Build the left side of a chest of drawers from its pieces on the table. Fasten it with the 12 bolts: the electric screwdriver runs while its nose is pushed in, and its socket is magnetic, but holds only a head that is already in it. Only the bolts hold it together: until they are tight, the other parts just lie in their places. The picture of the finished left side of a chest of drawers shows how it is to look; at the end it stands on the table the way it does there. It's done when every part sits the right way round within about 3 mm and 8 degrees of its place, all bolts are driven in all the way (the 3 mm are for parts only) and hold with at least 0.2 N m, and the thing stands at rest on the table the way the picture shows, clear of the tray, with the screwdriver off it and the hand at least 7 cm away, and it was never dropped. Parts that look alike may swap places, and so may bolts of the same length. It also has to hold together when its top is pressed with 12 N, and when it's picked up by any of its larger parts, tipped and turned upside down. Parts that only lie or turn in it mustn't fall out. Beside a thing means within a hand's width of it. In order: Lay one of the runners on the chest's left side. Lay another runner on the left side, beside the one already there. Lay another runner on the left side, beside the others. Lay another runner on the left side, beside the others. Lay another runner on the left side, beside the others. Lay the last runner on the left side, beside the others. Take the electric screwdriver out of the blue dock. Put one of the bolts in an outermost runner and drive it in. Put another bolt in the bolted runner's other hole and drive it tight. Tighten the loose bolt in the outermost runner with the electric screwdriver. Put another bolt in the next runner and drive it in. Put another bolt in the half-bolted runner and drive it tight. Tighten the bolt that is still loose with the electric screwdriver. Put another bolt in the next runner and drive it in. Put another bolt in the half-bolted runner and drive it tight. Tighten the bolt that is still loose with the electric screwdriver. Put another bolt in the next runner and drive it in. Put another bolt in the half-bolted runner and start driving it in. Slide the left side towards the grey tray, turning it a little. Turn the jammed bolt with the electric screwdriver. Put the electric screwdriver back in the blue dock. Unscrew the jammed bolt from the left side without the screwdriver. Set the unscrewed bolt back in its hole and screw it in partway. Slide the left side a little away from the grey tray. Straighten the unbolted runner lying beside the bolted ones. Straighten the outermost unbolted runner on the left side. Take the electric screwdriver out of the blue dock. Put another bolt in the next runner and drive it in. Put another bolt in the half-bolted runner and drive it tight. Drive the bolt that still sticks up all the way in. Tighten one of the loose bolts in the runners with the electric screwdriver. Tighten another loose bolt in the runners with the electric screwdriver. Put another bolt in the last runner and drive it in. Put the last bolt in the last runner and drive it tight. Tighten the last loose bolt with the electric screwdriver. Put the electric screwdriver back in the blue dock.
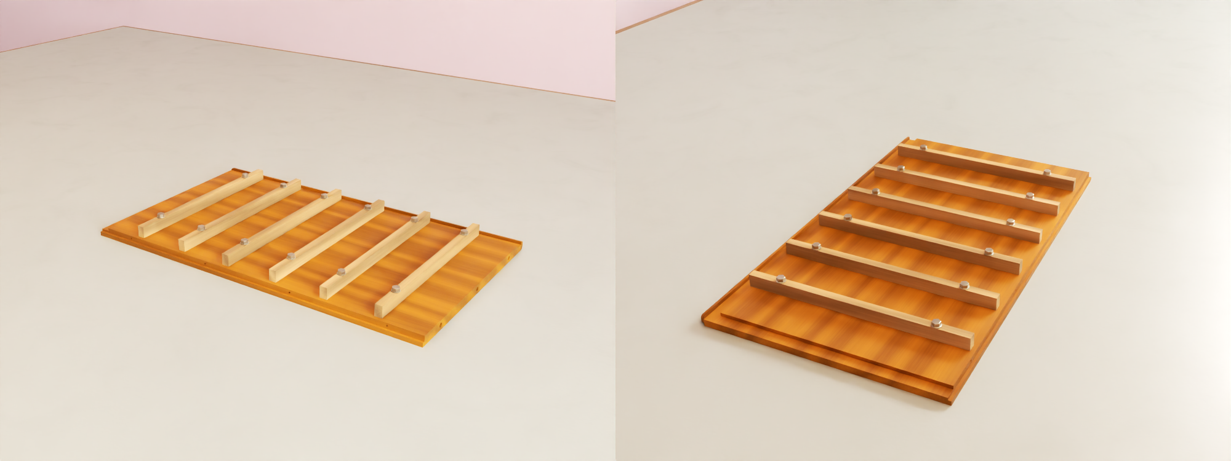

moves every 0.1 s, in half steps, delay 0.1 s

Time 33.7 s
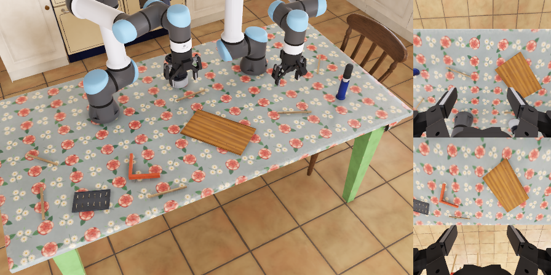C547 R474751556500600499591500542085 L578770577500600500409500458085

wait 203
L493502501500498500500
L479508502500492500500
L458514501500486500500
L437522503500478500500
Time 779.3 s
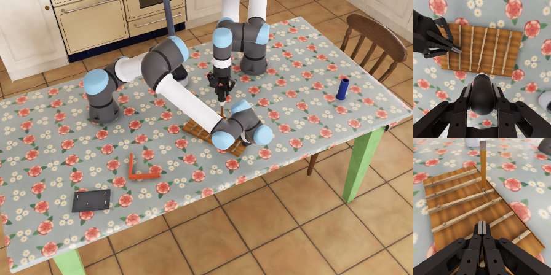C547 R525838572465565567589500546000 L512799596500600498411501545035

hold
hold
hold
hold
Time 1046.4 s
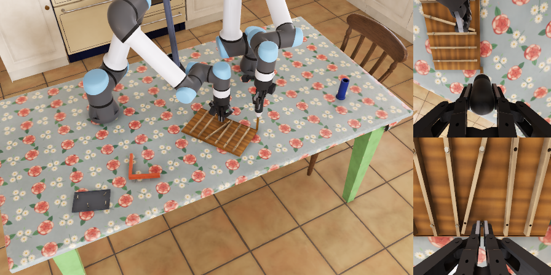C547 R512839596501600501414501551005 L553805583496600503552500585035

R500500500500496500500
R500500500500494500500
R500500500500494500500
R500500500500496500500
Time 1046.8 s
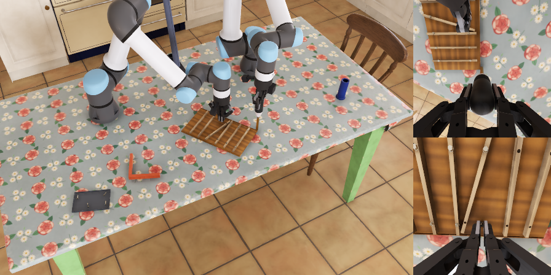C547 R512839596501600501412501548005 L553805583496600503552500585035

R500500500500496500500
R500500500500496500500
R500500500500496500500
R500500500500494500500
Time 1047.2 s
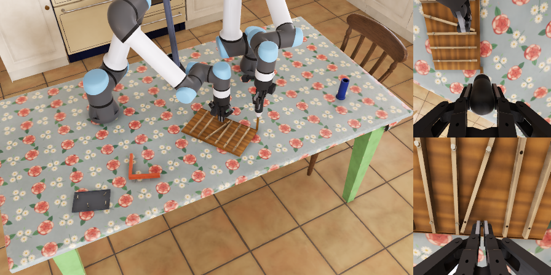C547 R512839596501600501411501545005 L553805583496600503552500585035

R500500500500494500500
R500500500500496500500
R500500500500496500500
R501500498500496500500
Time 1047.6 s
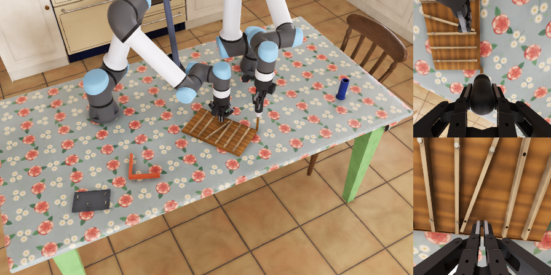C547 R512839596501600501409501542004 L553805583496600503552500585035

R501500498500494500500
hold
R500500500498496499500
R500500500498494499500
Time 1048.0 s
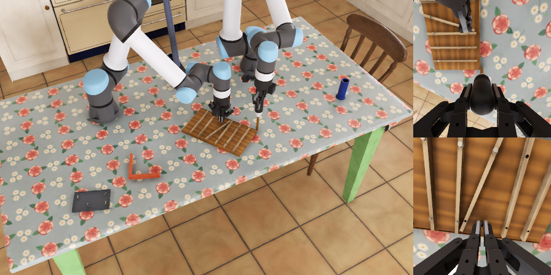C547 R512839596501600501408500538004 L553805583496600503552500585035

R500500500500494500500
R500500500500496500500
R500500500500496500500
R500500500500496500500
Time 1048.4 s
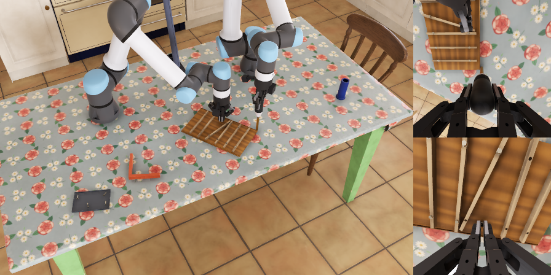C547 R512839596501600501406501534004 L553805583496600503552500585035

R500500500500496500500
R500500500500496500500
R500500500500494500500
R500500500500494500500
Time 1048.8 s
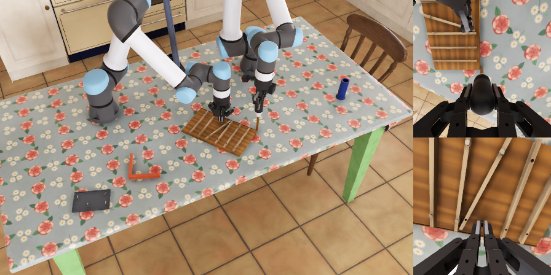C547 R512839596501600501405501531004 L553805583496600503552500585035

R500500500500496500500
R500500500500496500500
R500500500500494500500
R500500500500494500500
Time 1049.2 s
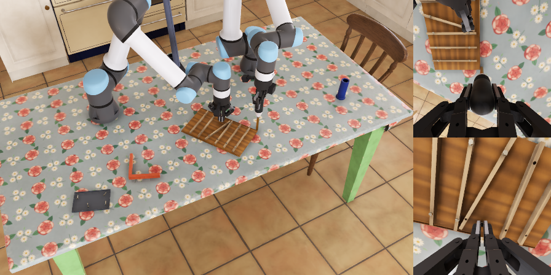C547 R512839596501600501404501528004 L553805583496600503552500585035

R500500500500496500500
R500500500500496500500
R500500500500494500500
R500500500500494500500
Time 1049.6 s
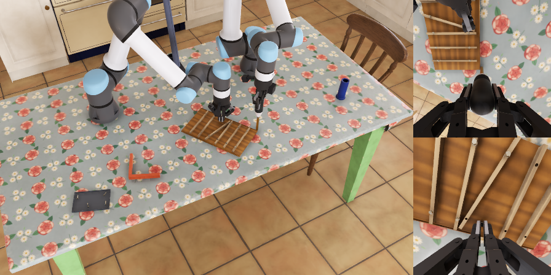C547 R512839596501600501403501524004 L553805583496600503552500585035

R500500500500494500500
R500500500500494500500
R500500500500494500500
hold
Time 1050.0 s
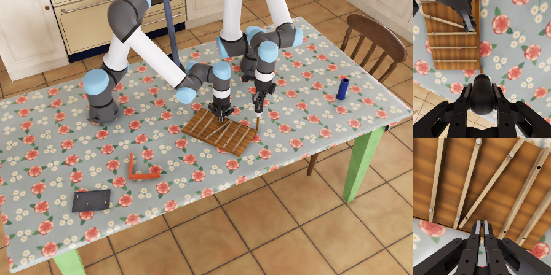C547 R512839596501600501402501520004 L553805583496600503552500585035

R500500500500496500500
hold
hold
hold
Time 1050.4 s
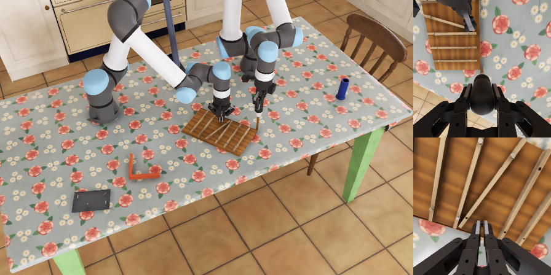C547 R512839596501600501402501518004 L553805583496600503552500585035

hold
hold
hold
hold
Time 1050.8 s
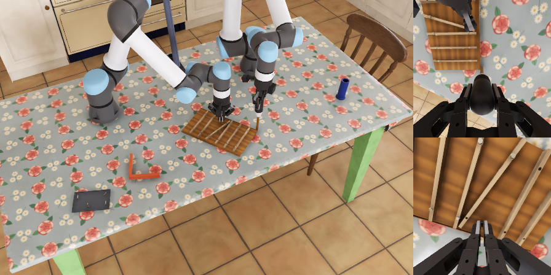C547 R512839596501600501402501518004 L553805583496600503552500585035

hold
hold
hold
hold
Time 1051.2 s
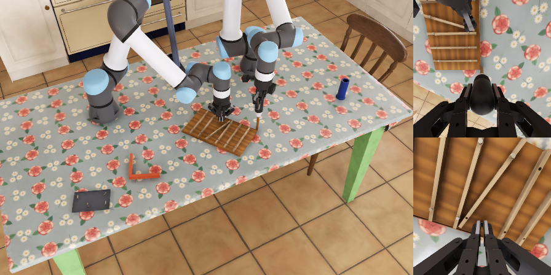C547 R512839596501600501402501518004 L553805583496600503552500585035

hold
hold
hold
hold
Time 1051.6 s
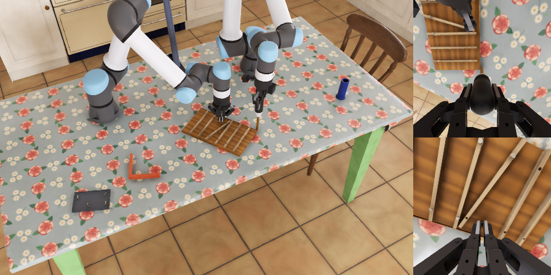C547 R512839596501600501402501518004 L553805583496600503552500585035

hold
hold
hold
hold
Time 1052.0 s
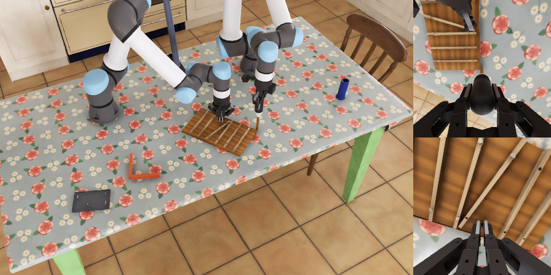C547 R512839596501600501402501518004 L553805583496600503552500585035

hold
hold
hold
hold
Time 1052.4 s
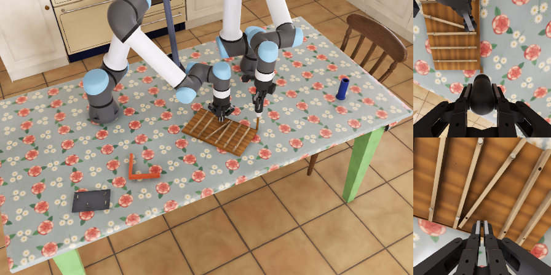C547 R512839596501600501402501518004 L553805583496600503552500585035

hold
hold
hold
hold
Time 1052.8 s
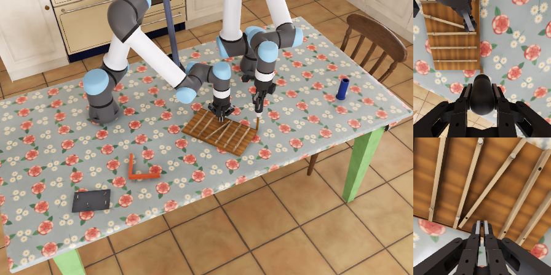C547 R512839596501600501402501518004 L553805583496600503552500585035

hold
hold
hold
hold
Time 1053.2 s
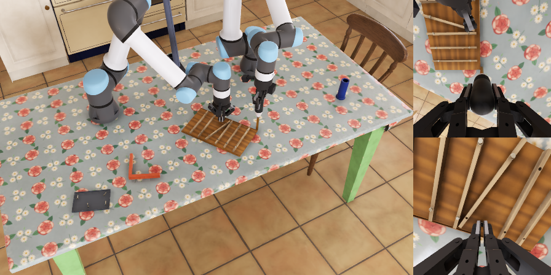C547 R512839596501600501402501518004 L553805583496600503552500585035

hold
hold
hold
hold
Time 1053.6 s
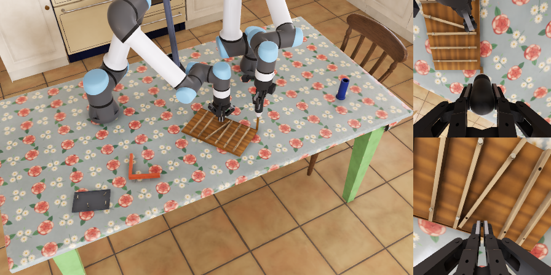C547 R512839596501600501402501518004 L553805583496600503552500585035

hold
hold
hold
hold
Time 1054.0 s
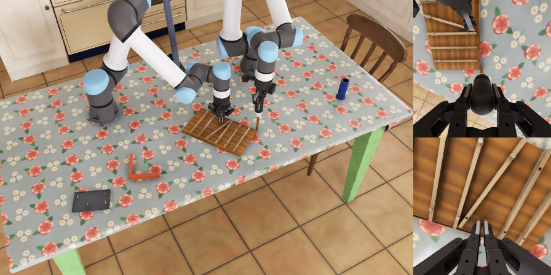C547 R512839596501600501402501518004 L553805583496600503552500585035

hold
hold
hold
hold
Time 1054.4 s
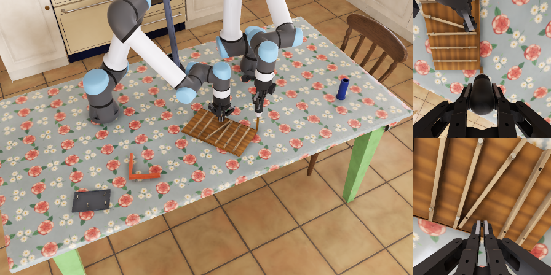C547 R512839596501600501402501518004 L553805583496600503552500585035

hold
hold
hold
hold
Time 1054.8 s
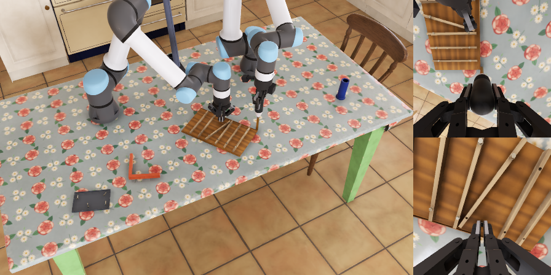C547 R512839596501600501402501518004 L553805583496600503552500585035

hold
hold
hold
hold
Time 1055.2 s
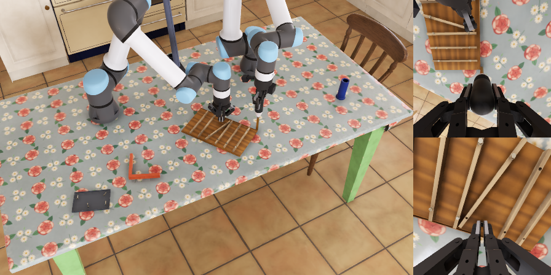C547 R512839596501600501402501518004 L553805583496600503552500585035

hold
hold
hold
hold
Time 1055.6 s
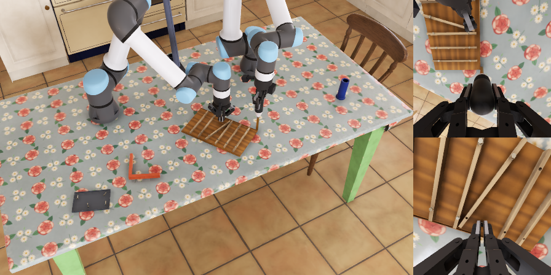C547 R512839596501600501402501518004 L553805583496600503552500585035

hold
hold
hold
hold
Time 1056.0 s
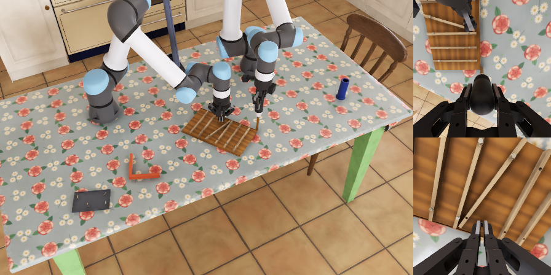C547 R512839596501600501402501518004 L553805583496600503552500585035

hold
hold
hold
hold
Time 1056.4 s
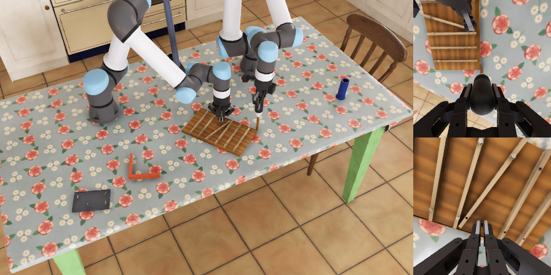C547 R512839596501600501402501518004 L553805583496600503552500585035

hold
hold
hold
hold
